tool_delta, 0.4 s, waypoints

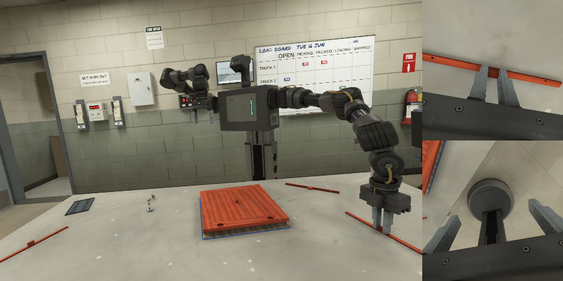R -50 74 1143, -1 100 0, -77 -1 64, 110. L 492 408 558, 0 100 0, 25 0 -97, 17. Base. Camera 428, -1 16 99, 100 9 0

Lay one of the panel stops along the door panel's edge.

R500500500 L498498470500500502484 B500500500
